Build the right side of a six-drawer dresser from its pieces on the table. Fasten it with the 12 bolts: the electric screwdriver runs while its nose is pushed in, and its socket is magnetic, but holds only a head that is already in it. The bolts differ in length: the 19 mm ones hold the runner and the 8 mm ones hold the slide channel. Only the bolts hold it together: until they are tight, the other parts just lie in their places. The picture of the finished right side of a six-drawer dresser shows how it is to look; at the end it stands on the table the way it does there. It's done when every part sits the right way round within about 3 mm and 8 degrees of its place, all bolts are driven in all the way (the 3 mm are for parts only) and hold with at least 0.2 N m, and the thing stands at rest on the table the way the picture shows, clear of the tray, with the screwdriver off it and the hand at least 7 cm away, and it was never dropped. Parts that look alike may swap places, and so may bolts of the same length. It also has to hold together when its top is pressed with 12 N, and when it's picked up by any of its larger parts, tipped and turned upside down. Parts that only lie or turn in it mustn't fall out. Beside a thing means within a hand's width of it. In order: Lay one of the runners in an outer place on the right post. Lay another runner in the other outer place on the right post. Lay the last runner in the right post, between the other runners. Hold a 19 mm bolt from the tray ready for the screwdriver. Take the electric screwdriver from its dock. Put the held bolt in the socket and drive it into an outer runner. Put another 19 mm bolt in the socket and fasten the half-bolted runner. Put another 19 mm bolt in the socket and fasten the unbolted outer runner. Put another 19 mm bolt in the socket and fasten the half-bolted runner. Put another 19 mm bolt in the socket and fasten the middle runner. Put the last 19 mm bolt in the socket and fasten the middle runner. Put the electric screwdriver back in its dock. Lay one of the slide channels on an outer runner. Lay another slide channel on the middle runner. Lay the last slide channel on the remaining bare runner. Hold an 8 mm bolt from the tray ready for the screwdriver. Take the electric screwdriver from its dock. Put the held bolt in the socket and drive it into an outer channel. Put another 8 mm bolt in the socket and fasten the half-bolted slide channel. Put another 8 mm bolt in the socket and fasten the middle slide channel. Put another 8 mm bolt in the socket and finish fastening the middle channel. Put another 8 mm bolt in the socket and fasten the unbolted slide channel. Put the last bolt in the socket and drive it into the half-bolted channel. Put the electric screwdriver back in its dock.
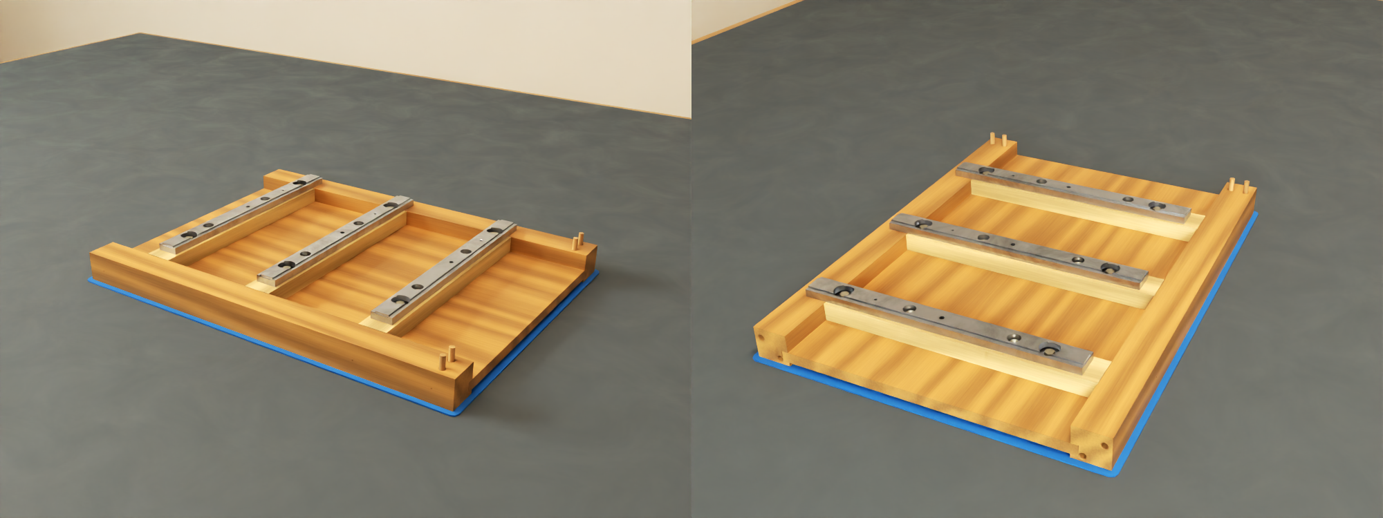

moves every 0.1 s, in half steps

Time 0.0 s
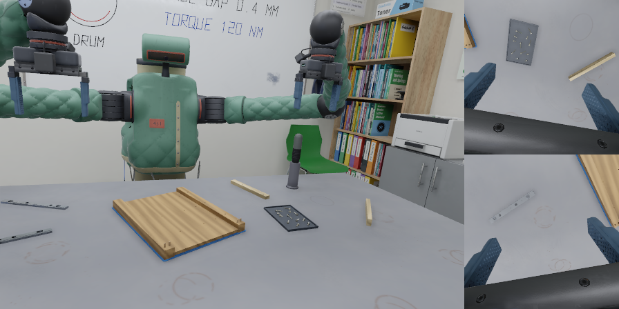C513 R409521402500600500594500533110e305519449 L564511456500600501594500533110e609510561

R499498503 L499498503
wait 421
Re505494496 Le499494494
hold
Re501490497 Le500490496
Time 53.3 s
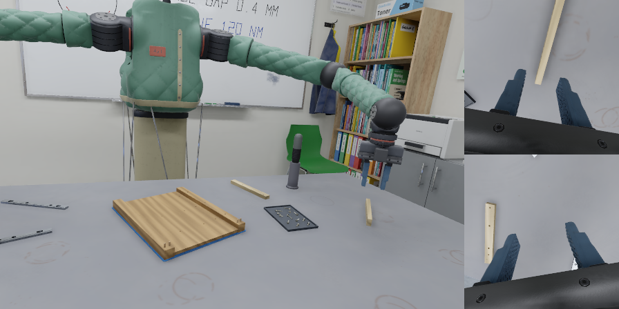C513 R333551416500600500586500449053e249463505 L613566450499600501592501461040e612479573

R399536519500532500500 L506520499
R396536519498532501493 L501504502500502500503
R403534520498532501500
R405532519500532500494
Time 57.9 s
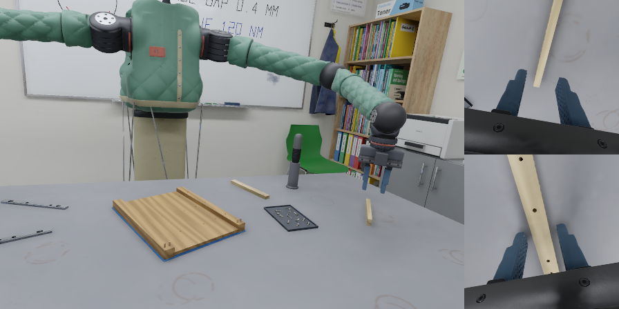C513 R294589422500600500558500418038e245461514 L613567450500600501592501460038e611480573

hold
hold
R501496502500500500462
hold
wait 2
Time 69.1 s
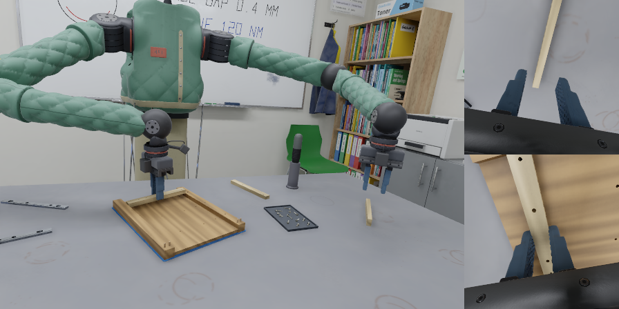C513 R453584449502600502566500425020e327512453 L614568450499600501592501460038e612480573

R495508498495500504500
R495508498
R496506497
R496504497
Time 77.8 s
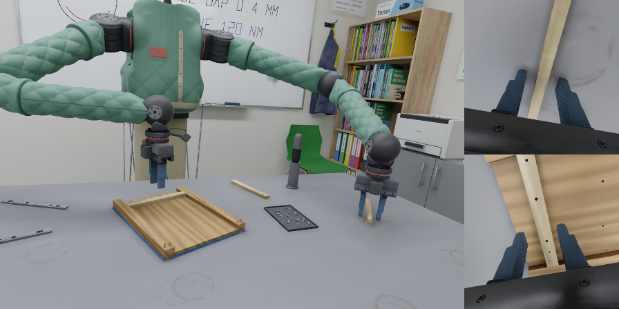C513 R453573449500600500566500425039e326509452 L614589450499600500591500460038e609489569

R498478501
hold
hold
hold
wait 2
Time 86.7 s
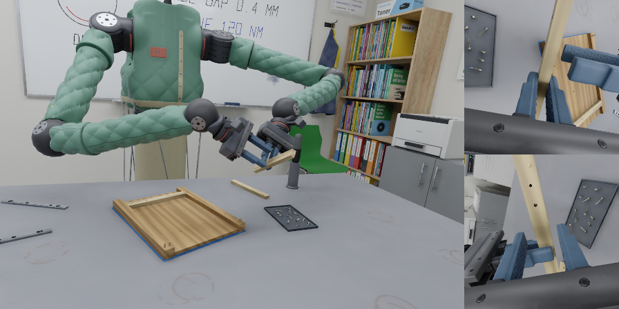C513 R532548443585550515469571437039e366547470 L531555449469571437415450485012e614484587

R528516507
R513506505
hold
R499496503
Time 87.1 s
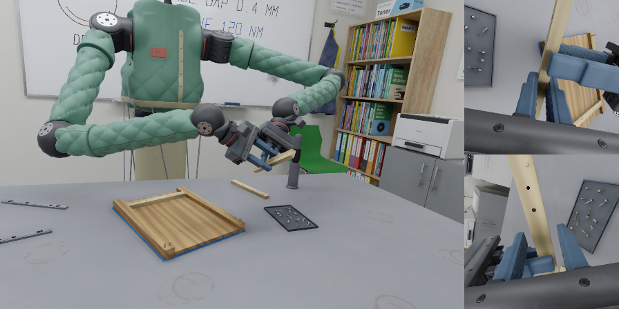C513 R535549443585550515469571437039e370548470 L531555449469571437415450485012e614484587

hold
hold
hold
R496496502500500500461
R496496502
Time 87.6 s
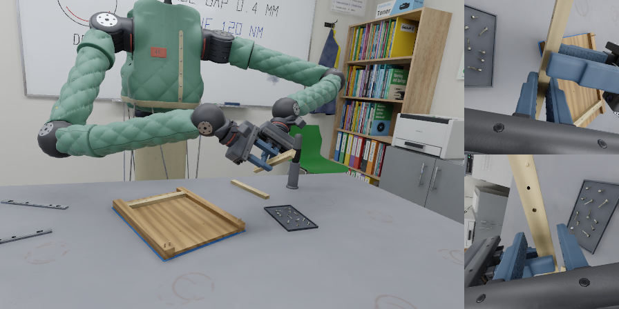C513 R536549443585550515469571437039e370548470 L531555449469571437415450485012e614484587

hold
hold
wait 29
L496498502500500500526
hold
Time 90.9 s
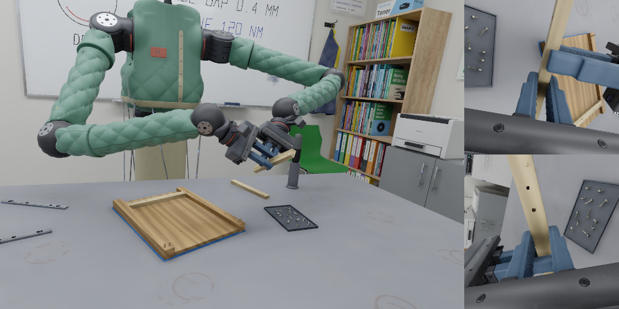C513 R535549443585551515469571437020e370548470 L531555449469571437415450485012e614484587

hold
hold
hold
L503484512
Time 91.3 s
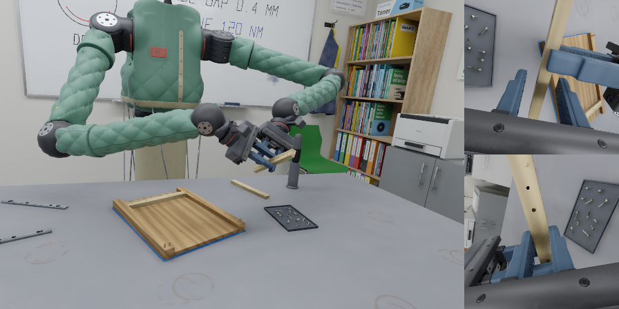C513 R536549443585551515469571437020e370548470 L531555449469571437415450485038e614484587

L511466528
R491508491 L513460551506498499500
R482524475 L508468572514496498500
R462534463516512515500 L491494579528490493500
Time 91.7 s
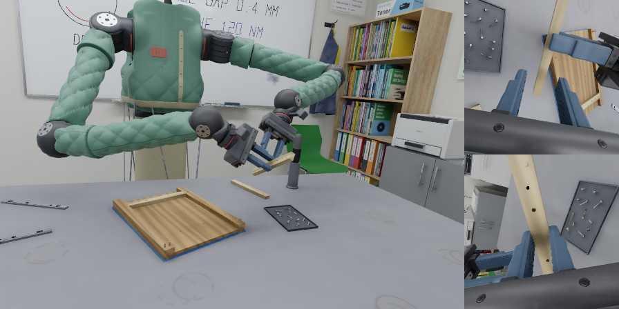C513 R534552441585550515469571437020e369548471 L533549459471574440415451481038e616479595

R440536458537528536500 L475522583540486492500
R425534454549542552500 L466538587549484490500
R424530456549550556500 L467540584548482488500
R420530458546556560500 L468540591549480486500e493508452
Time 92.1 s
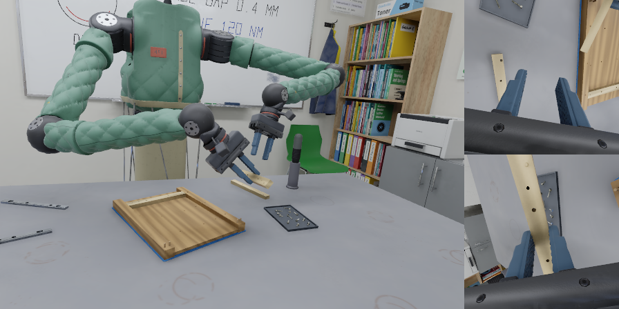C513 R520560432569571513434570473020e365543466 L528555477482591463416466458038e616479593

R417528460541560558500 L467538593548480484500
R417526460534564557500 L471534589545480483500
R416526458529568557500 L473532584541482483500
R419524459522572556500 L479532563532486487500
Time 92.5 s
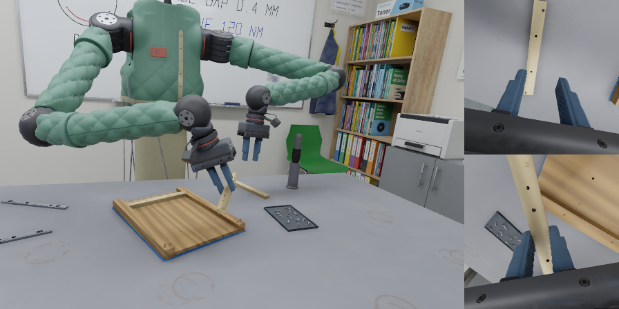C513 R503566423540591509411536527020e364537461 L522563496496600492421492440038e614481584

R419524459516572552500 L486532536518492491500
R425528463510568549500 L494524516
R437534470505560542500 L496508506
R458536482500540529500
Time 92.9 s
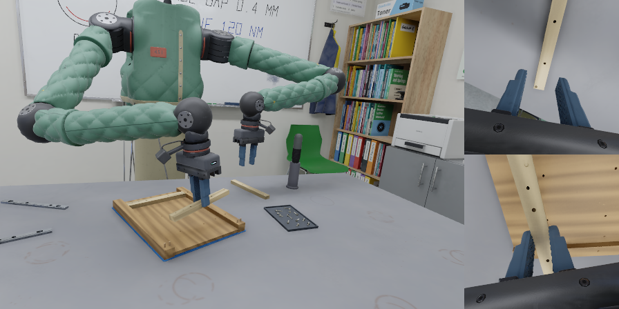C513 R488573415510599505429503570020e366534458 L521568500500600500423500437038e613484581

R480536494500518513500
R494526501
hold
R498500501
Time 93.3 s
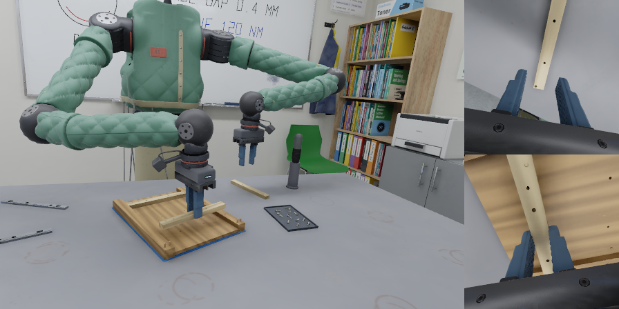C513 R485579414504600504435499576020e366535459 L521568500500600500423500437038e613484581

hold
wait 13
R496500502
R497514504
R495528504
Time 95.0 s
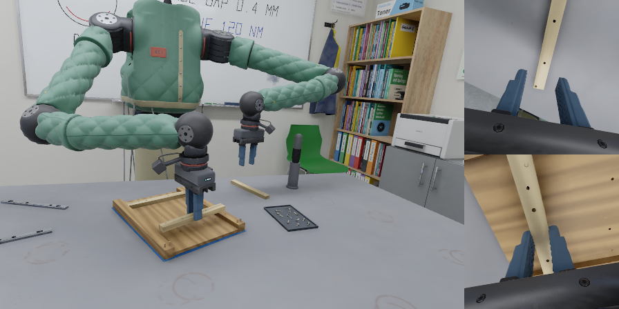C513 R485581414504600504435499576020e366535460 L521568500500600500423500437038e613484581

R497522504
hold
hold
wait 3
R496496500
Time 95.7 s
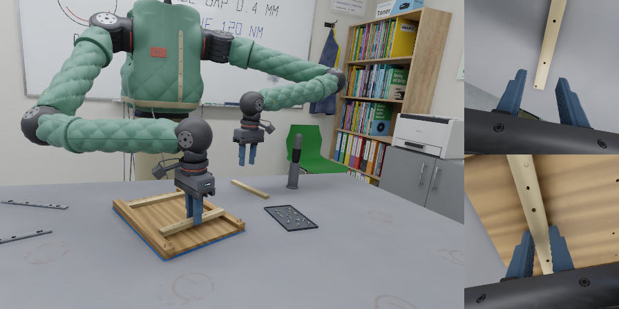C513 R485584414504600504435499576020e366536460 L521568500500600500423500437038e613484581

R493496499
R492496497499498498500
hold
R496498500
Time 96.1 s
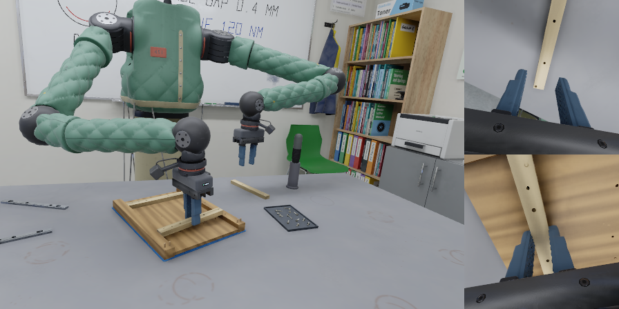C513 R484583413505600504434500575020e365536460 L521568500500600500423500437038e613484581

R496498500498502501500
R495500498497502504500
R495502498495500504500
R496504500495500504500
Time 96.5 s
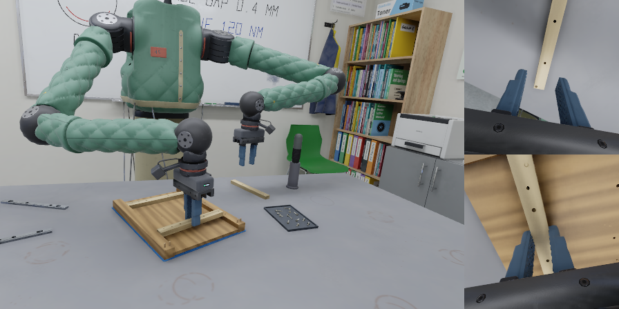C513 R484584413503600502434500575020e365536460 L521568500500600500423500437038e613484581

R495506498495500504500
R495508498
R495508498
R495506498 L498498501
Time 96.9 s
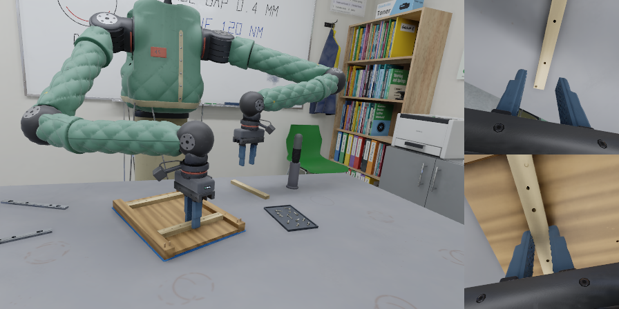C513 R484586413501600500434500575020e366536460 L521568500500600500423500437038e613484581

R497504499
R496504500
R495502503
hold
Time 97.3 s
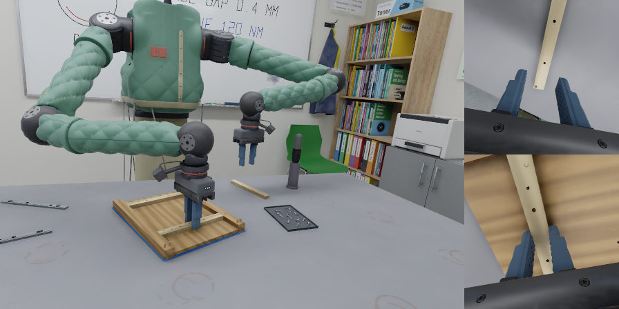C513 R484586413501600500434501575020e366536460 L521568500500600500423500437038e613484581

R496504500501500502500
hold
hold
hold
hold
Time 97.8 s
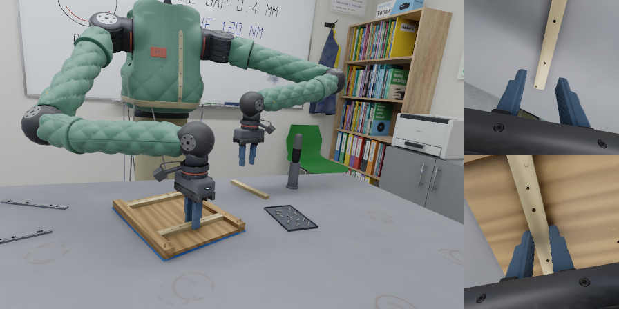C513 R484586413500600500434500575020e367536460 L521568500500600500423500437038e613484581

Re505488491
hold
hold
hold
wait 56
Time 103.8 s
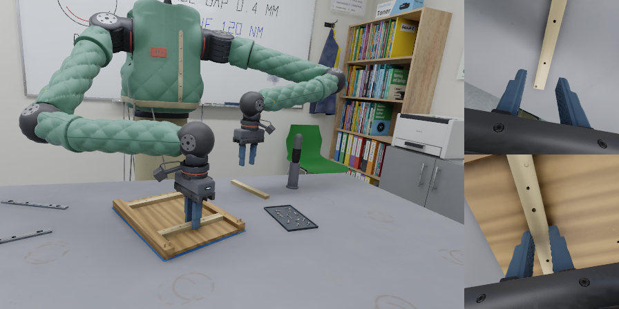C513 R484586413500600500434500575020e366534459 L521568500500600500423500437038e613484581

R496502502 L496512500
R496498502 L494540496502498499500
R496496502500500500519 L491566495502496499500e487528477
L490578498500496500500
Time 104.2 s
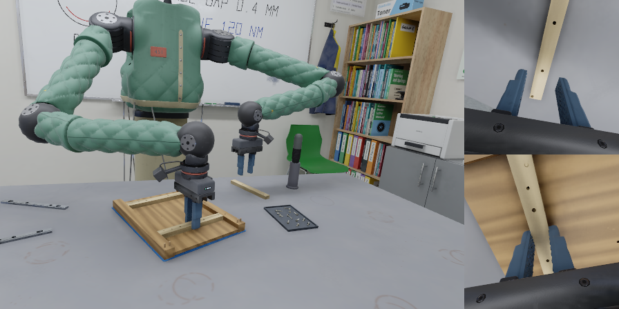C513 R484586413501600500434500575030e366534459 L520578499500600501424501435038e611488579

R496486502 L493572499
R497468504 L496554502
R499446503 L498530501
R497438504
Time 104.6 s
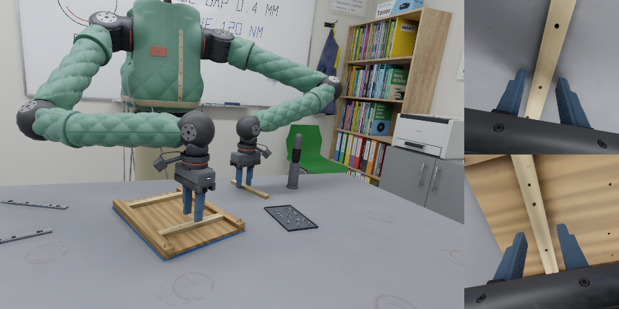C513 R484579414500600500434500575039e365532458 L520589499500600501424501435038e609493577

R496442502 L498500501
R496452500
R497468499
hold
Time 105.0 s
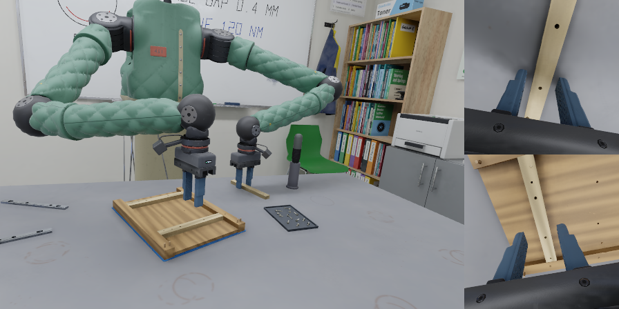C513 R484570413500600500434500575039e365529456 L520589499500600501424501435038e609493578

hold
hold
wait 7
L498498501500500500462
hold
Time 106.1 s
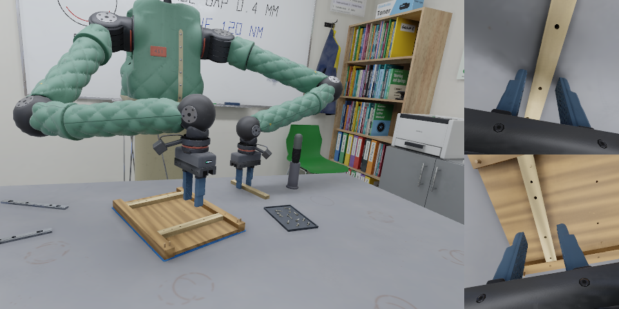C513 R484571413500600500434500575039e365529455 L520589499500600501424500435037e609493578

hold
hold
hold
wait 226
R498496501502496499500 L496492502
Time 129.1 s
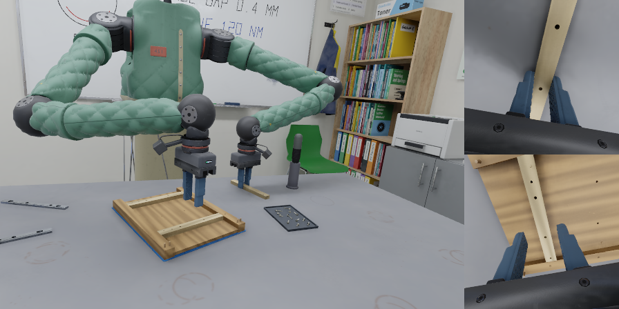C513 R484571413500600501434500575039e365529456 L520589499500600501424500435020e609493578

R502488504512476492500 L496470502
R507480506523452483500 L497444499500498500500
R510472506529430473500 L495420485495490503500
R511466508534418464500e519496493 L492412469489478505500
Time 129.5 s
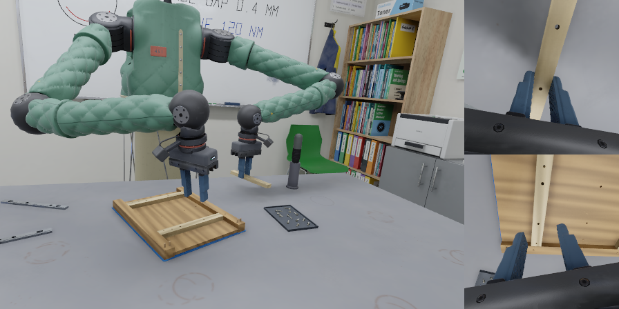C513 R486567414511597520410501544039e365527454 L519576497498600498428498431020e610490579

R512460507533412453500 L488412446480458514500e508478503
R513460509531412445500 L484418430473440522500
R512460507526420439500 L480420421472434529500
R511460510523424432500 L478424417472434533500
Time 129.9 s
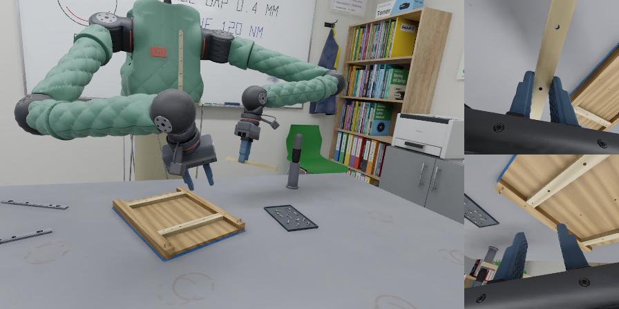C513 R489559416526582552408537488039e367527454 L516559481487596477465474410020e612487581

R513460509519428424500e544518512 L478426417473434537500
R512458507519434418500e545508505 L478426417475436541500
R512458506516440413500e541500503 L481422418478438546500
R511456504512448408500e539494499 L481422418479440550500
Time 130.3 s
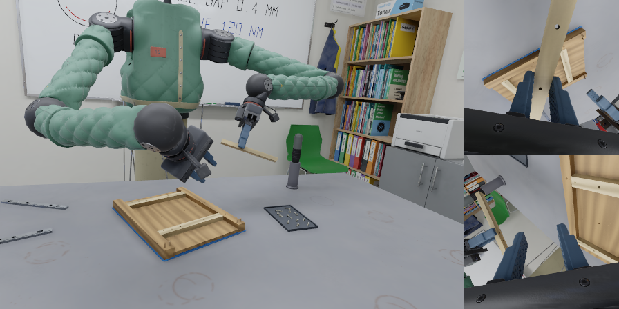C513 R492550417537553576460583461039e373529456 L512544463476585453520457412020e611489581

R509456505510456404500e544502504 L479420419481444553500
R508454503508462401500e546502504 L477420420483446557500
R510456502507472399500e551508509 L477418420484450559500
R507454501506480397500e551506509 L480418421485454562500
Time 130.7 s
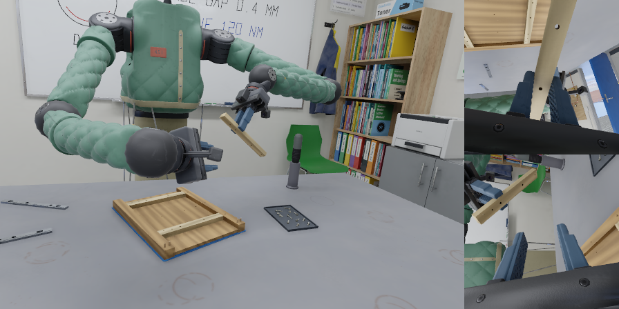C513 R495541417543518588536587465039e379531457 L508527445467566432568467434020e609496579

R508454503506490395500e554512516 L479420424486460564500
R509452500506498395500 L481428432489466561500
R510456502507508393500 L485442445491474551500
R509458505507514395500 L488456461494482538500
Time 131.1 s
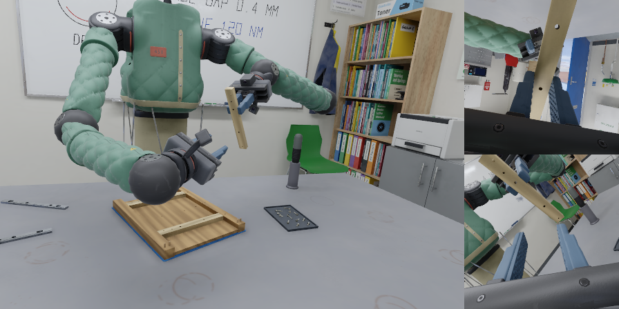C513 R497532416543480588586537466039e388537463 L506513432461546420589496454020e604507575

R510458511507520408500 L492476479497490521500
R513456518506520429500
R516462528504514458500
R515470533502504486500 L496496502
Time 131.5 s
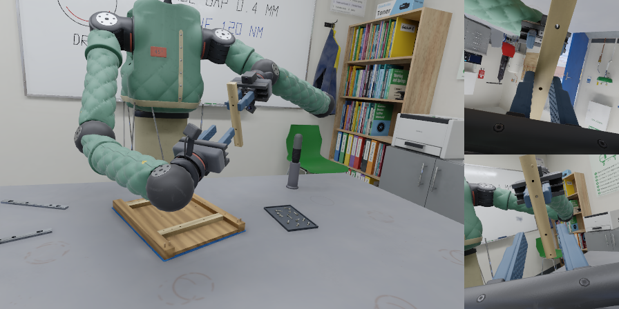C513 R500524420540459582590500456039e397546473 L505511430460543419590501456020e602510574

R506482522
hold
hold
hold
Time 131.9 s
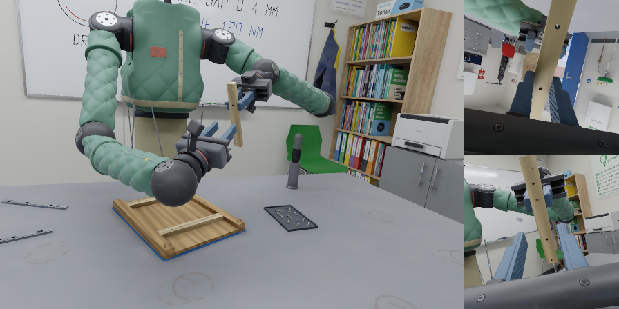C513 R501523422540459582590500457039e397547474 L505511430460543419590501456020e602510573

R499496503
hold
hold
hold
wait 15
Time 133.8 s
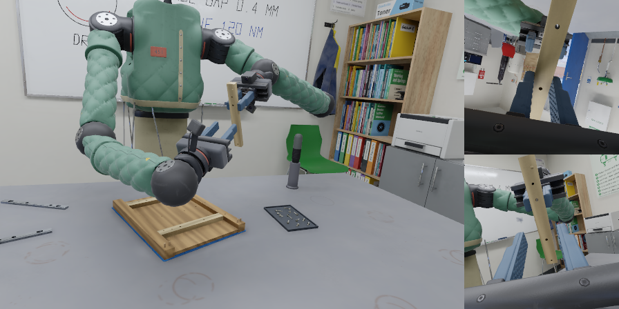C513 R501523422539459582590500457039e397547474 L505511430460543419590501456020e602510573

R500494509
R509486523502500499500
R515480537
R519476549502500499500
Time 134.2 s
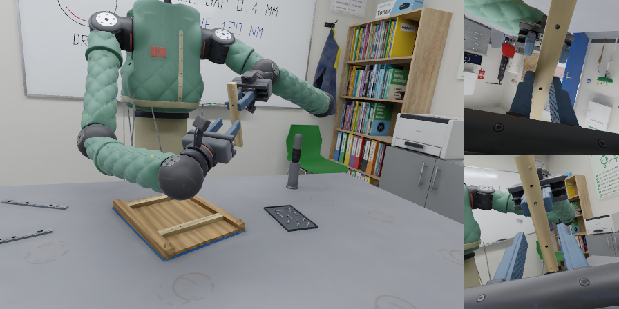C513 R504520427539458582590500457039e397549476 L505511430460543419590501456020e602510574

R519478549
R515482537502500499500
R509486523
hold
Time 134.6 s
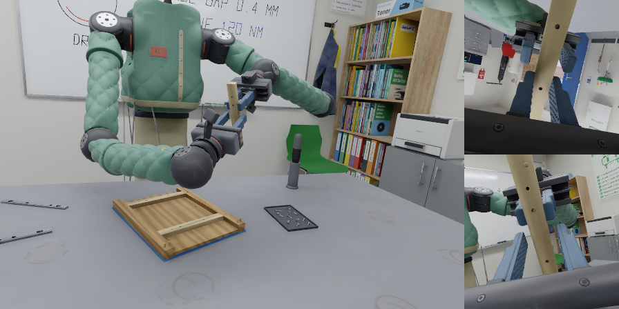C513 R507517434539457582590500457039e397553480 L505511430460543419590501456020e602510573

hold
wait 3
R497496504500500500461
hold
hold
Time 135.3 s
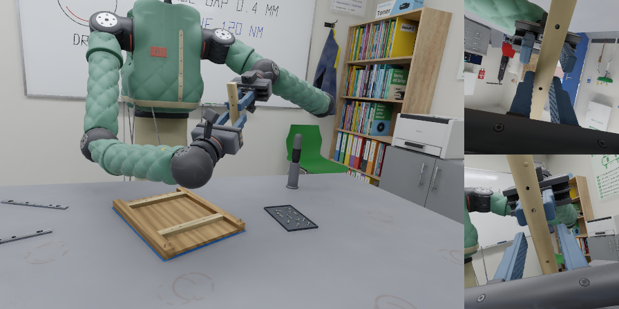C513 R507517434539457582590500457033e397553480 L505511430460543419590501456020e602510573

hold
hold
hold
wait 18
L496498502500500500518
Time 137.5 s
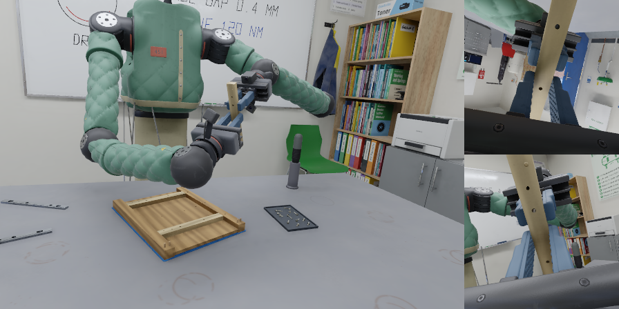C513 R507518434539457582590500457020e397553480 L505511430460543419590501456020e602510573

hold
hold
L496496502
L502492513
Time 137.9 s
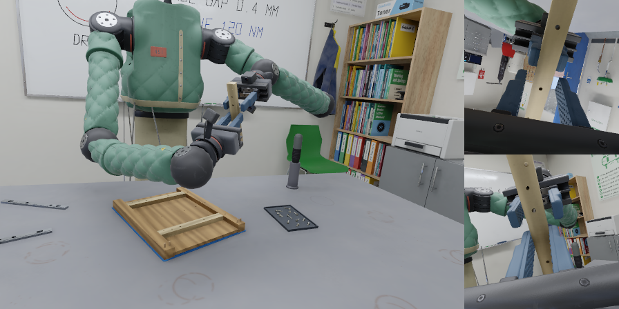C513 R507518434539457582590500457020e397553480 L505511430460543419590501456038e602510573

L513482532
R492504493 L529486548500504491493
R480516476501498502500 L543510553506516475500
R469528468499494521500 L553542546512528459489
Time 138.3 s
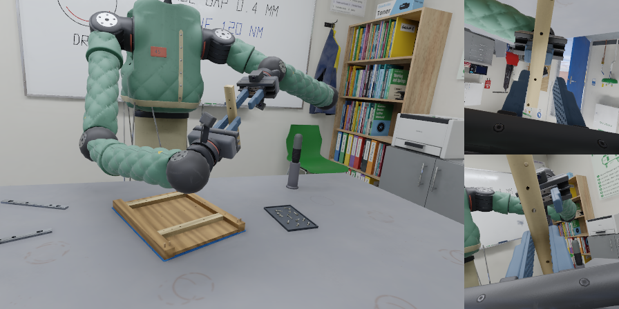C513 R505520431539458582591503458020e397552479 L513512440460550423586492450027e607502582

R471536481495484555500 L555570531517540448500
R471540496493478583500 L552588522519548442496
R471542505495480596500 L551594522520554444500
R469544510494486600500 L552594526522558448496
